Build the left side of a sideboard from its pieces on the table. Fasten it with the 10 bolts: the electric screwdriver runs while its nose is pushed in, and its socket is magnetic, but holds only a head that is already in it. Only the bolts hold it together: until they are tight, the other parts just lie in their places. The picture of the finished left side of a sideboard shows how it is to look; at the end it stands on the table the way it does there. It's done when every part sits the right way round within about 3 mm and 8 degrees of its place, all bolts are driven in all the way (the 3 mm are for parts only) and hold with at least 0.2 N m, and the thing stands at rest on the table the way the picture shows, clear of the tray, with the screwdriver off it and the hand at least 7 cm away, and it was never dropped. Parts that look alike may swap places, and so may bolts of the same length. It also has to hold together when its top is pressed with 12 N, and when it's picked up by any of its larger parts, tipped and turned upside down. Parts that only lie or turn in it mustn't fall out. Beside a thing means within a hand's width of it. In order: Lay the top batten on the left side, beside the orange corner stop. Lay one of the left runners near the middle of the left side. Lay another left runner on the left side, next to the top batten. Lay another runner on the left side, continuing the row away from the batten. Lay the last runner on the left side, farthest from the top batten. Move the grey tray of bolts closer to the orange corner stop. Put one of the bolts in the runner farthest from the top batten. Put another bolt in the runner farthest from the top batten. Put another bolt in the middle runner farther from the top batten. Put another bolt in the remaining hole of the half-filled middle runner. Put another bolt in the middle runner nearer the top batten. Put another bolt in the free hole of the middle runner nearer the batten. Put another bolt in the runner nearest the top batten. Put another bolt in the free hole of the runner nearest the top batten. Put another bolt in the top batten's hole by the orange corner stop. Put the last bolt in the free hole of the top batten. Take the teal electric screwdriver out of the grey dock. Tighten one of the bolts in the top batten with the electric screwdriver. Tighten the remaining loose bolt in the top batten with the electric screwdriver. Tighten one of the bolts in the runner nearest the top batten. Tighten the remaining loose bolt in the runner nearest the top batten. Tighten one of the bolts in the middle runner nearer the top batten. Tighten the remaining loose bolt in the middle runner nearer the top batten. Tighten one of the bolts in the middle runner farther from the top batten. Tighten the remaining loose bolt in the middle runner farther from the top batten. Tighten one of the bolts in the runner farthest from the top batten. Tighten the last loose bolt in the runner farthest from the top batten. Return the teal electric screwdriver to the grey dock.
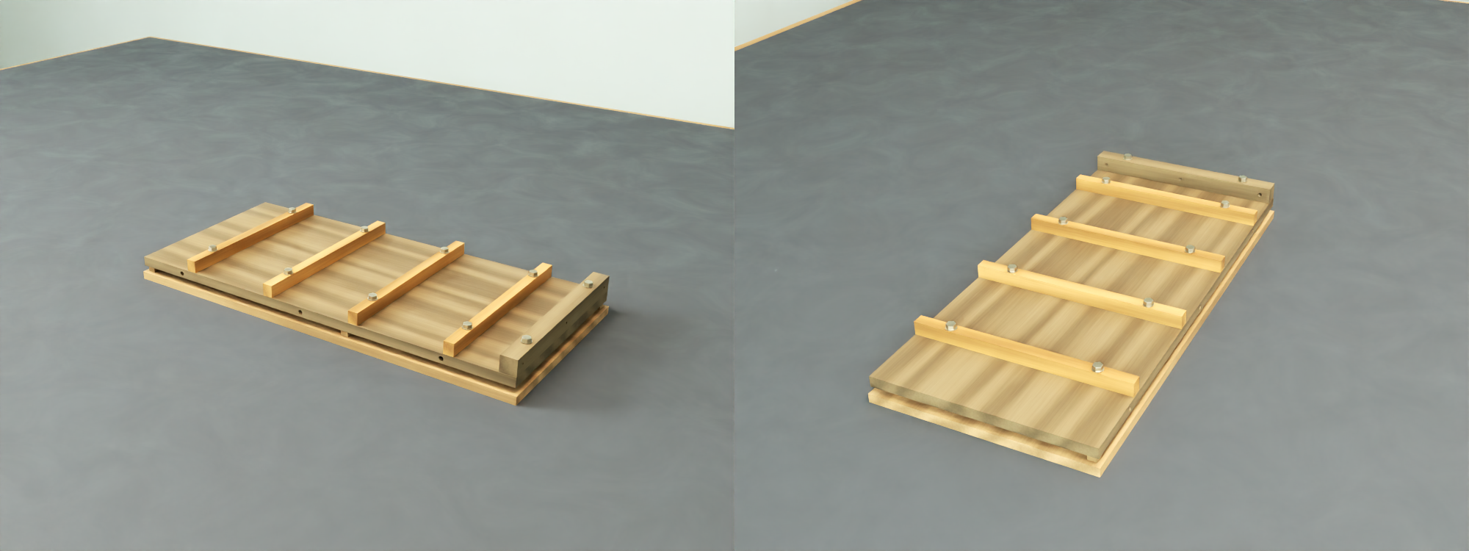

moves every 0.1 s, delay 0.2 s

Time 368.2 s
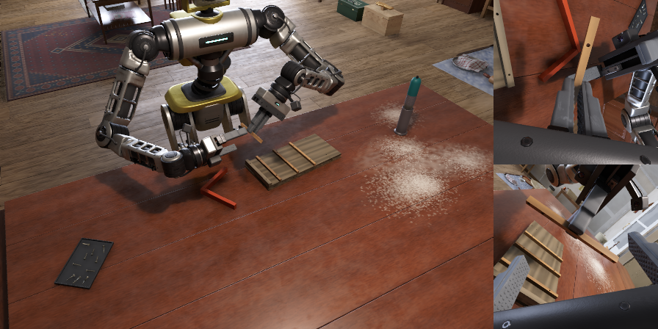C540 R492677490585500553528415455110e390685506 L500677497441570459431430481006e572672569

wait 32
R499500499500500501500
R495502496501501504500
R488504491502501509500 L502501501499502498500
R480506484503500516500e484479486 L505502503498505496500
R472507477503500522500 L510505505495510492500
R465510471504500526500 L516508508491517486500
R460512469505501529500 L522511511488524481500
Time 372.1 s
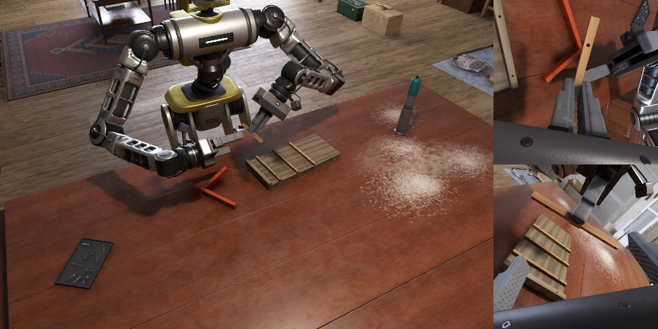C540 R487679486584510553539421452110e386681503 L501677497442571460428432485006e573672570

R458512468504503530500 L526512512487529479500
R458511468503505529500 L528513514487531478500
R458511469502506529500 L528513515487533478500
R458510469502508529500e494474487 L528514516488534478500
R458510467501509529500 L528514515489535479500
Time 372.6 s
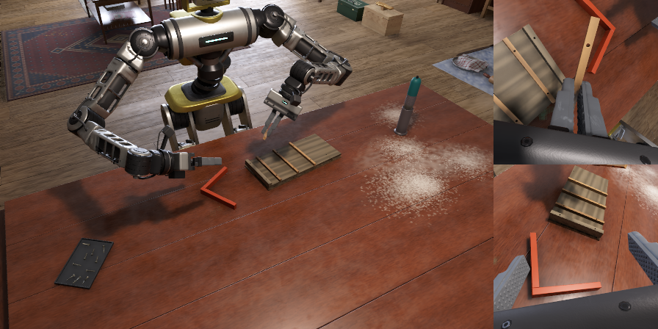C540 R466685470571548552570455445110e378665493 L513683503451581467414462533006e579664576

R457510466499510529500 L528513514490536480500
R458511466498511528500 L529513514491537481500
R457511466497512527500 L529513514493537482500
R456511467495513527500 L529513514494538483500
R456510467494514526500 L529513514495539484500
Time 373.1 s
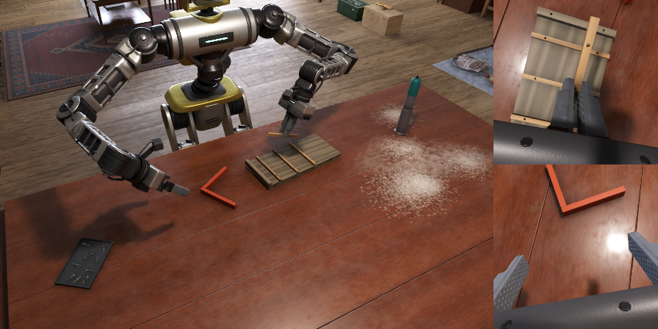C540 R441691450542581541571499429110e377652486 L530691512467592478455505589006e585656584

R456509466492515525500 L529514516496539484500
R456508465491515525500 L529513516498539485500
R456508464490516524500 L529512515500540486500
R457508463488516523500 L529512512501540488500
R457507464486516522500 L528513510502540489500
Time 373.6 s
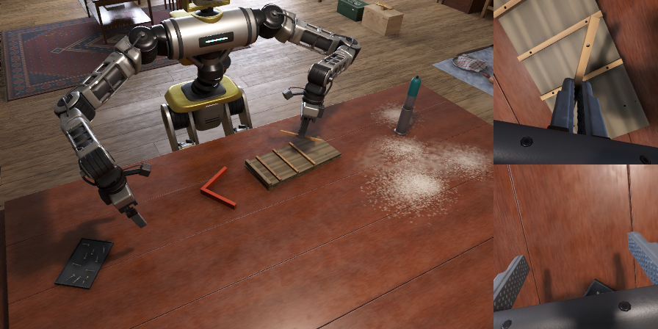C540 R416696432507597523544517412110e379647483 L546698520484598490528514595006e587651590

R460505467485515521500 L524514509502536490500
R464505471486513518500 L520516506502529492500
R471505477489510515500e505496496 L514517504502520495500
R480503483492507510500 L507517502501511497500
R490502490495504506500 L502515500
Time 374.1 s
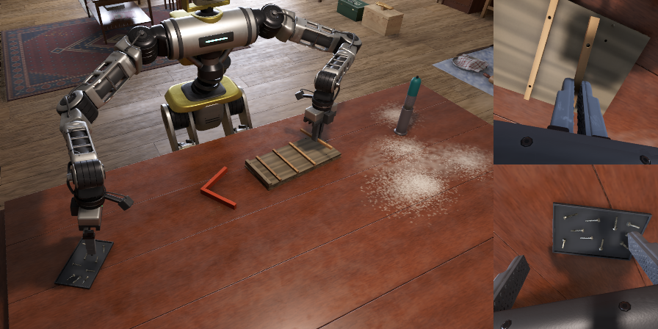C540 R396698416476597504514507401110e382646481 L558705525497600499578503562006e588650591

R496501496 L501511500
L500506500500500500500
L500502500
L500501500
hold
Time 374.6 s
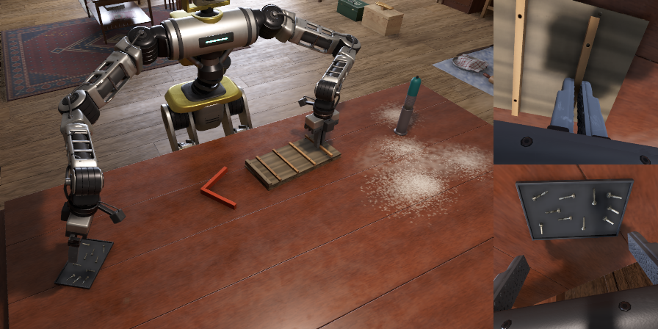C540 R390699411466594498506500400110e383645480 L560712525500600500584500554006e587652591

hold
hold
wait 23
L500501502
L500503506
L501505508
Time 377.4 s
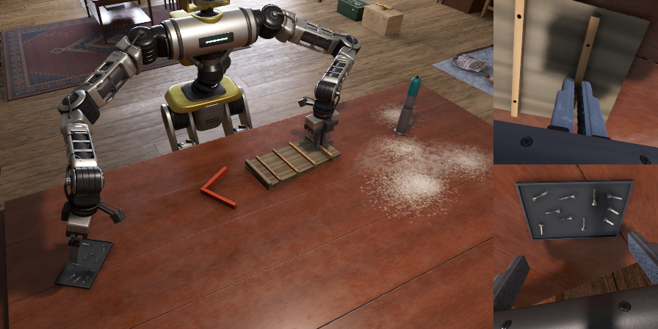C540 R390699411467594498506500400110e383645480 L560712525500600500584500554006e587652591

L501504505
hold
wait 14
L500500501
hold
L500500501501501499500
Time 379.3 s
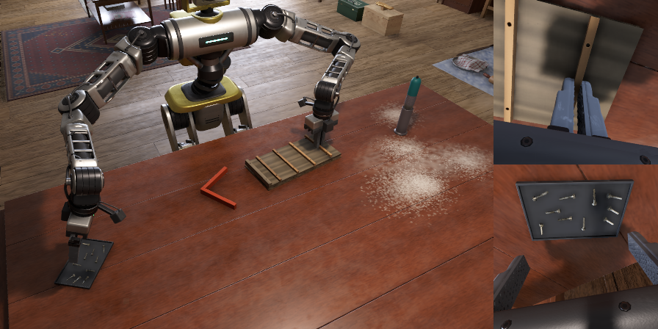C540 R390699411467594498506500400110e383645480 L560714527500600500584500554006e588651594

hold
L500500499500500500500
hold
L500500500
hold
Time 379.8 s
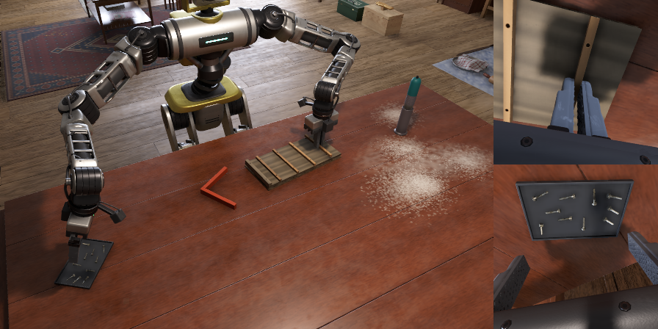C540 R390699411467594498506500400110e383645480 L560714528501600501585499553006e587651593

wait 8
R500501500 L500501500
R500503500 L500503500
R500506500 L500505500e500506500
R500507500 L500506500
R500505500 L500505500
R500499500 L500500500
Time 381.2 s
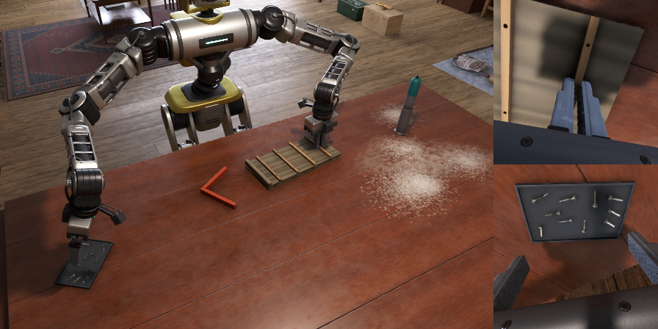C540 R390701411467594498506500400110e383646480 L560715528500600500585499553006e587652594

hold
hold
hold
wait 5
L500500500500500500516
hold
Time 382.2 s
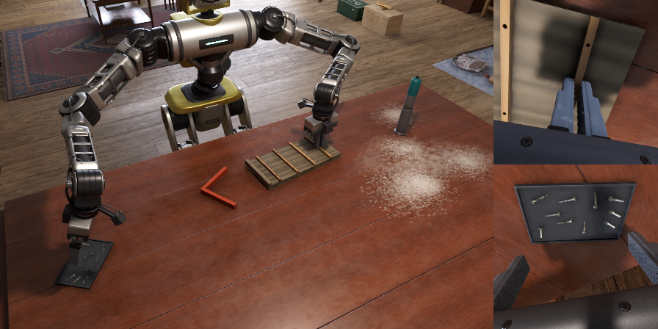C540 R390701411467594498506500400110e383646480 L560715528500600501585499553006e587653594

hold
hold
L500499500
L500495500
L501489499
L502482496
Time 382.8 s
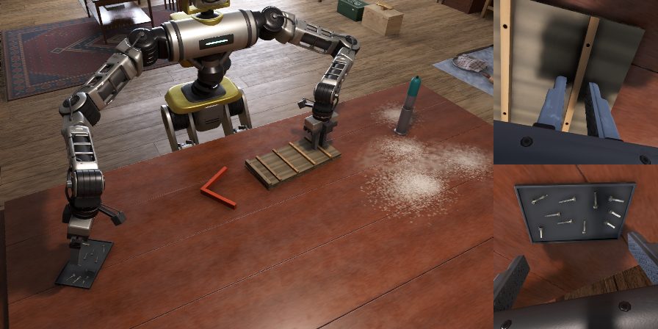C540 R390701411467594498506500400110e383646480 L560714528500600501585499553022e588653594

L503477494
L503475493
L504477493
L504484495
L503491497
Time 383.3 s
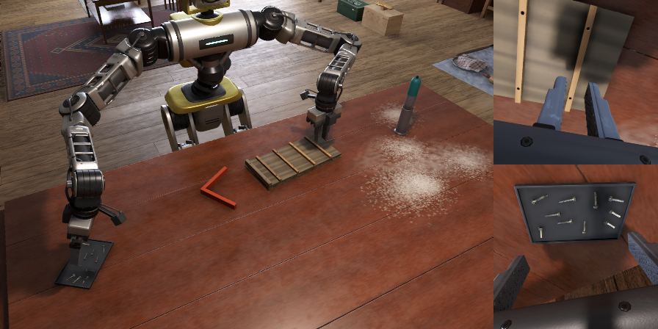C540 R390701411467594498506500400110e383646480 L561704525501600500584499553022e588650592

L501496498
L500499500
hold
hold
hold
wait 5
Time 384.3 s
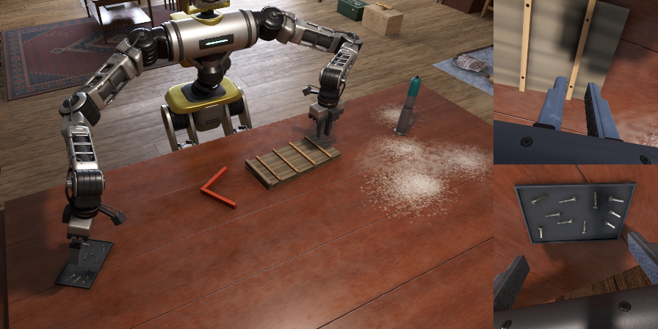C540 R390701411467594498506500400110e383646480 L562700524500600501585499553022e589649591

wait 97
L501499500500496500500
L501497500500491500500
L502495501500483500500
L503493502500475500500
L504491503499468500500
L504490504499463500538
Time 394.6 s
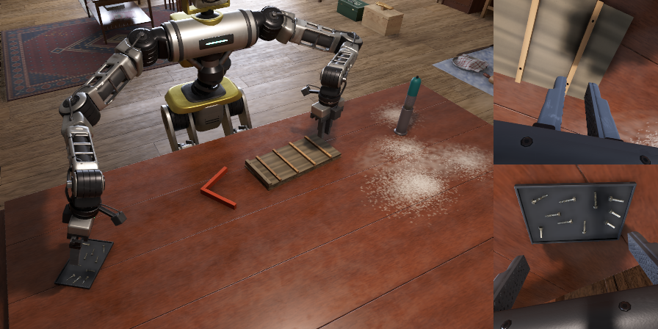C540 R390701411467594498506500400110e383646480 L563699524500600501573499568022e589649591

L504490504500460500500
L505490504500459500500
L505490503500459500500
L505490504500460500500
L505490504500460500500
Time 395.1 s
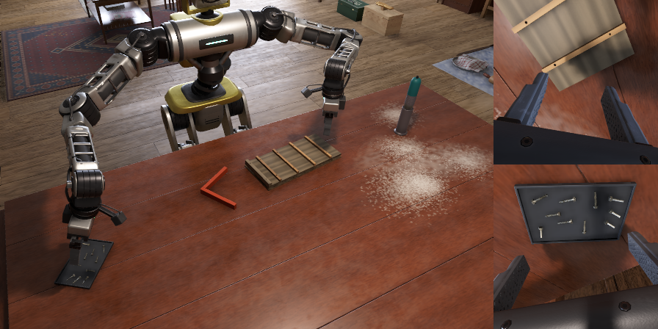C540 R390701411467594498506500400110e383646480 L566693526500600500503500600060e589647594

L505490504500459500500
L505490503500459500500
L504490504500460500500
L504490504500460500500
L504490504500460500500
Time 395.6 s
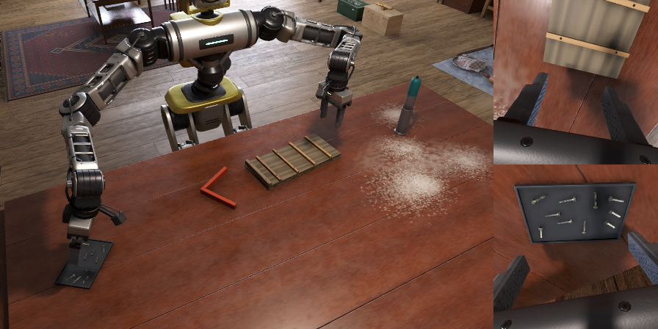C540 R390701411467594498506500400110e383646480 L568688528500600500439500579060e589646596

L505489503500459500500e501493503
L505489503500459500500
L505490504500460500500
L504490504500461500500
L504491503500464500500
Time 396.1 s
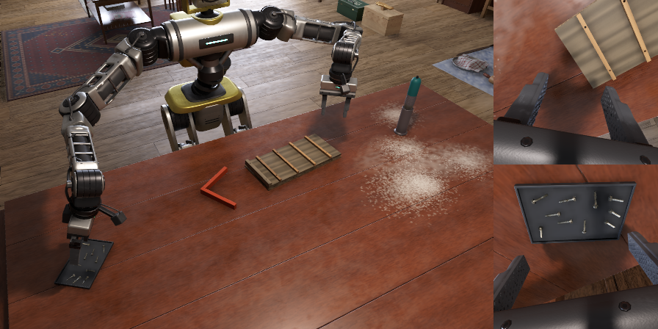C540 R390701411467594498506500400110e383646480 L570682530500600500401500515060e590643598

L503492503500469500500
L502494502500477500500
L501496501500486500500
L501498501500493500500
hold
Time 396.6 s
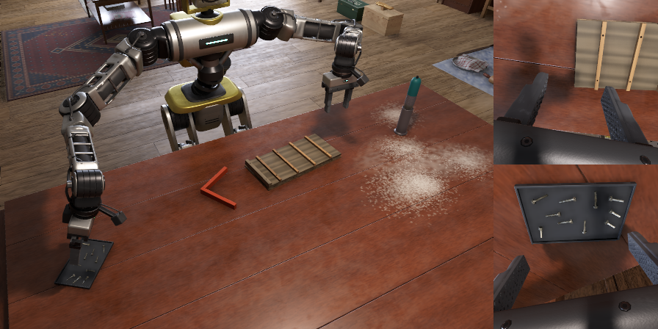C540 R390701411467594498506500400110e383646480 L572678532500600500409500459060e590641599

hold
hold
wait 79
R500501500499503499500
R499502500498508498500
R499504500496515497500
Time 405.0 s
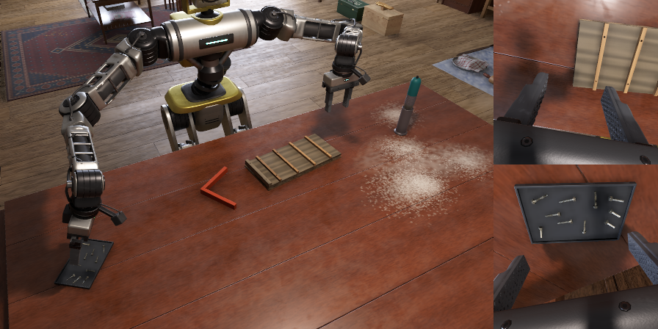C540 R390701411467594498506500400110e383646480 L572678532500600500410500457060e590641599

R500505500493522495500
R499507499491530494500
R498508499491535493500
R500508499491537492500
R500508499492538492500
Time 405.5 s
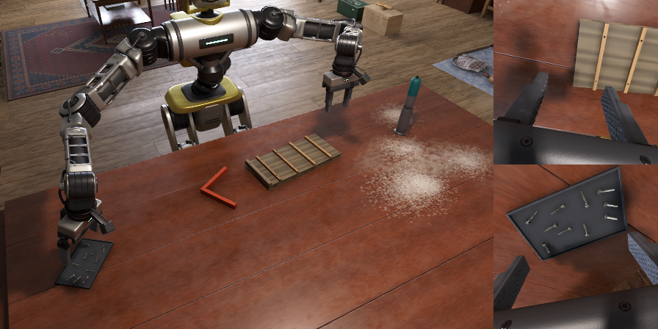C540 R390705411476597500459489409110e383648480 L572678532500600500410500457060e590641599

R499508499493539493500
R499508498494539493500
R498508498495539492500
R498508499496538492500
R499509499497536493500
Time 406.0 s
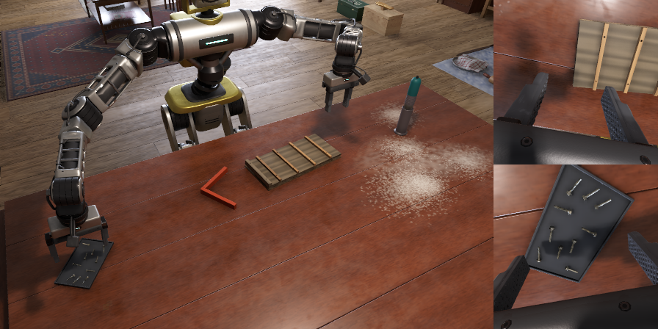C540 R389709410490599500408491462110e384651481 L572678532500600500410500457060e590641599

R499509499498532494500
R499512499499525495500
R499515499500517497500
R500515500500509499500
R501513500
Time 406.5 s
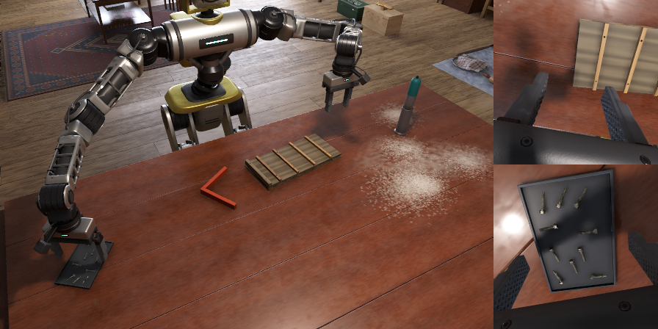C540 R389714409500600500401500512110e384653481 L572678532500600500410500457060e590641599

R500510500
R500506500
R500503500
R500501500500500500478
hold
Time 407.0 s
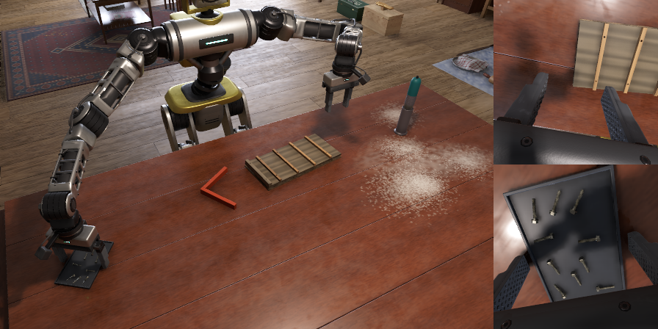C540 R389720409500600500401500516110e387655481 L572678532500600500410500457060e590641599

hold
hold
hold
hold
R500500500500500500490
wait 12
R500497500
R500494500
R500487500
R501480500
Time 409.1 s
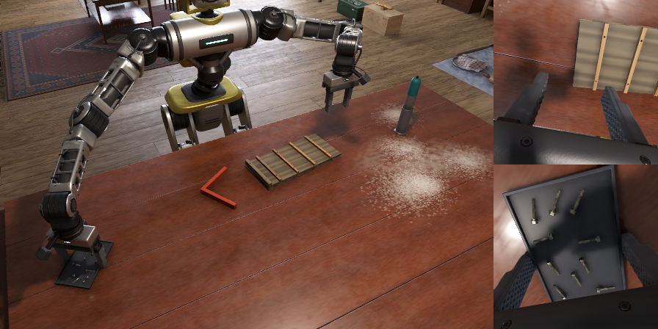C540 R389720409500600500401500517096e387655481 L572678532500600500410501457060e590641599

R502474502499497499500e487491503
R503476506499493499500
R506483512500486500500
R510491517500480500500
R513494520500475500500
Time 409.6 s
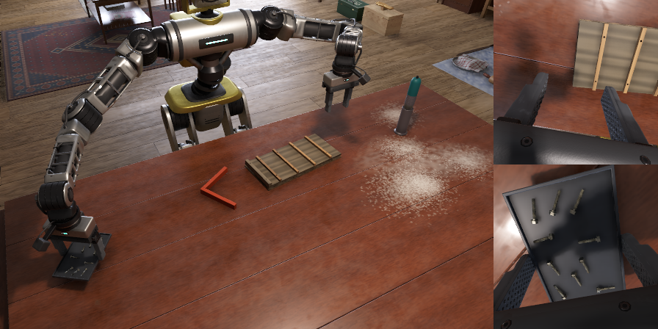C540 R389711411501600500401501512096e382652483 L572678532500600500410501457060e590641599

R514496523500473500500
R515497524500472500500
R515497525501471500500
R515496524501471500500e485493510
R515496524500471500500
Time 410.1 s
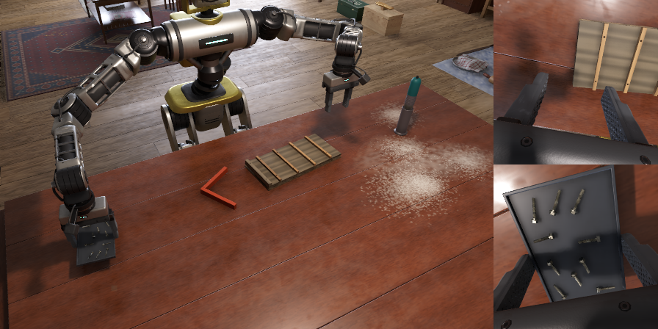C540 R396710422500600500406500466096e372653490 L572678532500600501410501457060e590641599

R515496523500471500500
R516497523500471500500 L500500500
R516497523500471500500
R516497524500471500500
R515497524500471500500
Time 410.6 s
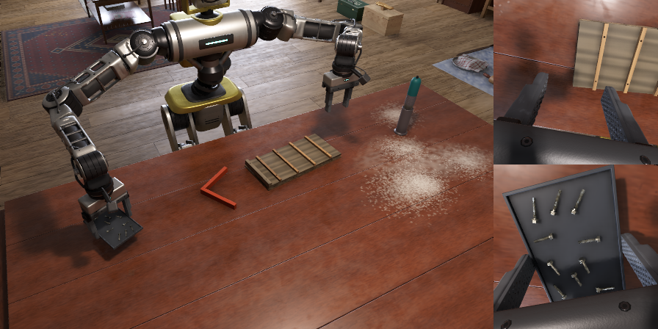C540 R404710434500600500438500421096e365650495 L572678532500600500410501457060e590642599

R516498525501471500500
R515498525501472500500
R514497525500472500500
R514497524500471500500
R515498525500471500500
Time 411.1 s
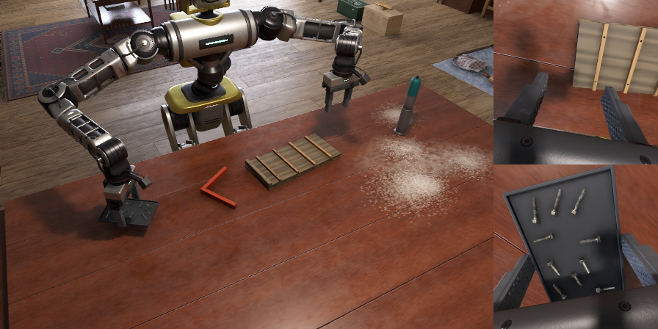C540 R414710449500600500494500400096e361647498 L572678532500600500410501457060e590642599

R514499524500472500500
R514499522500473500500
R512501518501477500500
R510506515501483499500
R506511509500490499500
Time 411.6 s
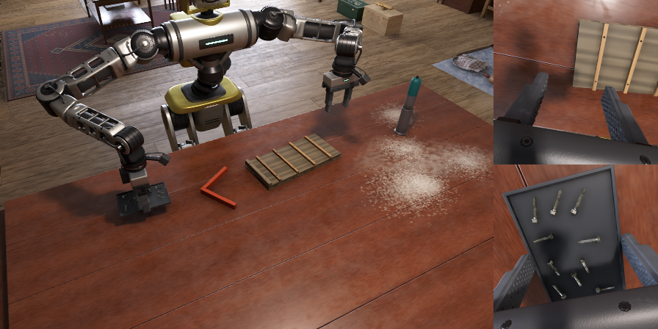C540 R420710460500600500542500409096e360647499 L572678532500600500410501457060e590642599

R502514504500496500500
R501513501500499500500
R500510501
R501505501
R501501500
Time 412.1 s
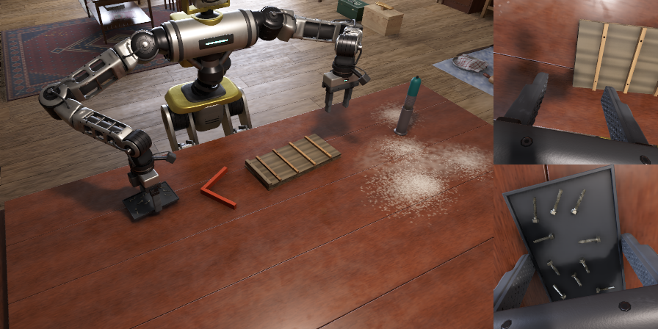C540 R423717465501600501558500418096e361650499 L572678532500600500410501457060e590642599

hold
R500501500500499500514
hold
hold
hold
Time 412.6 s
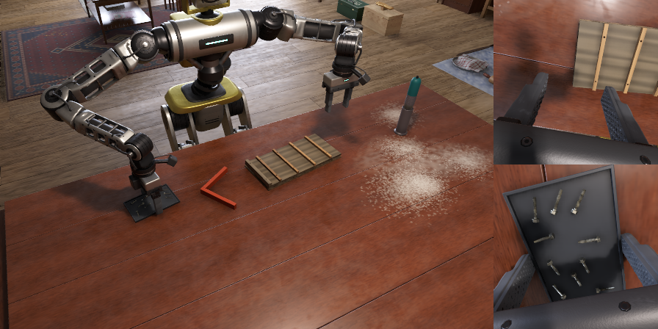C540 R423720465500600500558500418096e361651499 L572678532500600500410501457060e590642599

hold
hold
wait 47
R500496500500501500500
R500491501500503500500
R499486501500508500500
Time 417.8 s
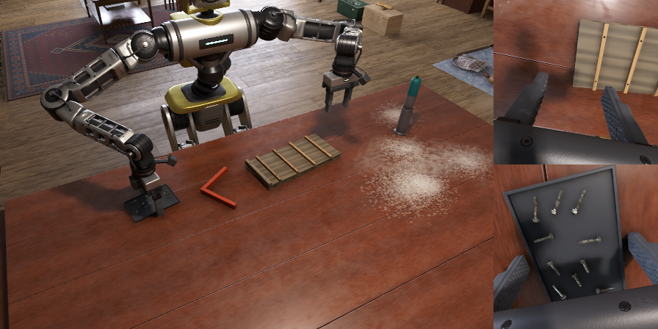C540 R423720465500600501558500419110e361651499 L572678532500600500410500457060e590642599

R499482501500515501500
R499481502501524502500
R498482504501532502500
R498484504501537502500
R498485504501540503500
